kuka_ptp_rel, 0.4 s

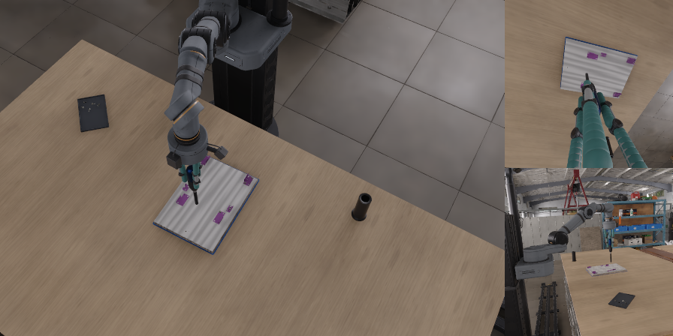R joints -25 -2 49 43 -34 105 25, 628 287 209, 2 0 -100, -52 -86 -1, 30. Torso joints 701. Base. Camera 1207 813 1475, -46 -27 -84, -52 85 2

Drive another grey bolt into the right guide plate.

PTP_REL {A1 -0.33, A2 -0.06, A3 1.04, A4 -1.87, A5 -1.09, A6 1.48, A7 -0.32}
GRIP(9.8)
SET_base({forward 0.0, left 7.1, turn_left 0.00})
